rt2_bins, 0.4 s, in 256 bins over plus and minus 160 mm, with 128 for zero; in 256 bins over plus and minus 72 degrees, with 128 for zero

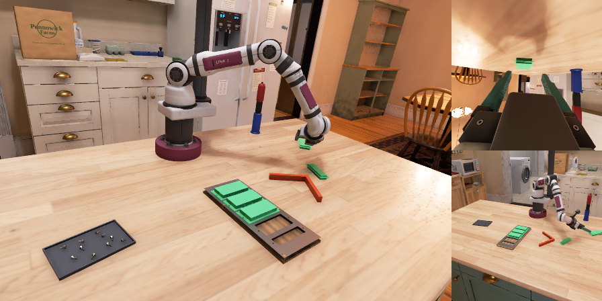R 209 470 57, -59 62 -51, -74 -67 3, 66. Camera 863 -447 431, -73 56 -39, 58 81 9

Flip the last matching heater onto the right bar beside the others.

0 118 145 115 133 129 130 45
